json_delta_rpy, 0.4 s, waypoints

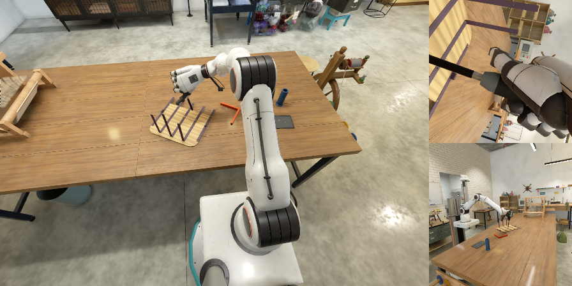R 793 269 179, 65 58 -48, -66 75 1, 0, tips 92 136 112, 31 58 105, 8 55 82, -17 57 80, -41 64 74. Base. Camera 12 149 789, 53 -6 -85, -12 -99 0

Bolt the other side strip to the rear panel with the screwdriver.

{"arm": {"position": {"x": 15.0, "y": 78.4, "z": 14.5}, "rotation": {"roll": 10.0, "pitch": -5.7, "yaw": -7.8}, "thumb": {"thumb_x": -0.1, "thumb_y": 0.1, "thumb_z": 0.5}, "index": {"index_x": 0.0, "index_y": 2.1, "index_z": -3.7}, "middle": {"middle_x": -0.1, "middle_y": 1.1, "middle_z": -1.6}, "ring": {"ring_x": -0.1, "ring_y": 1.3, "ring_z": -1.3}, "little": {"little_x": 0.0, "little_y": 0.2, "little_z": -0.2}}, "base": {"forward": -0.1, "left": -0.1, "turn_left": 0.0}}
